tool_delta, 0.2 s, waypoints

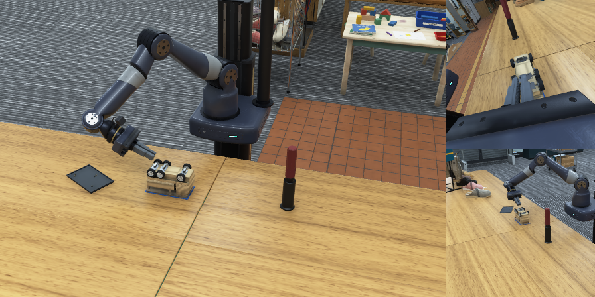R -232 997 1569, 87 44 -24, -27 0 -96, 6. Base. Camera 1120, 0 53 85, 100 -1 0

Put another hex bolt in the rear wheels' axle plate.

R491499504500500500494 B500500500
